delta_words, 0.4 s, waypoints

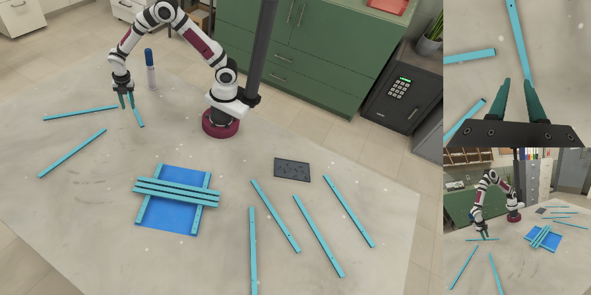R -340 846 946, 0 100 2, 99 0 12, 30. Camera 902, 7 75 65, 100 -9 0

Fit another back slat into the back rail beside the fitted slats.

R left 29 down 2 away 117 tipnear 2 ccw 20
